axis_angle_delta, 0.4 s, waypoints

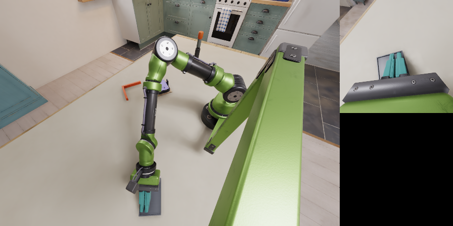R 76 514 781, -39 67 -63, 86 51 0, 6. Camera 21 439 1297, 33 -49 -81, -83 -56 0

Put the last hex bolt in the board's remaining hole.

position: 0.7 -1.1 2.2; rotation: -0.43 -0.05 0.90 0.6; gripper: 0.4
